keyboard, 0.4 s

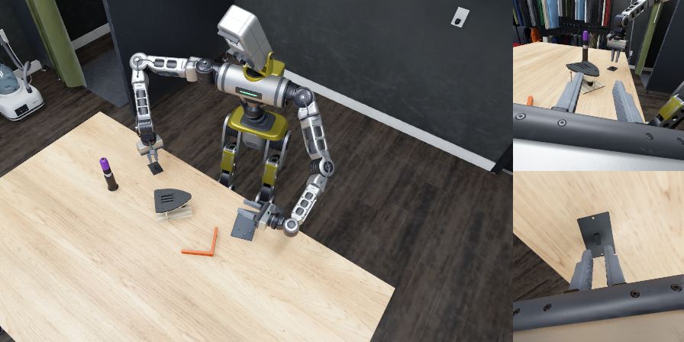R -420 1405 1233, 0 100 -1, -83 0 -56, 18. L 14 1284 893, -90 0 45, 44 14 89, 44. Base. Camera 2222, 4 76 64, 100 -5 0

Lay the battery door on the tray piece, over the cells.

R> z3
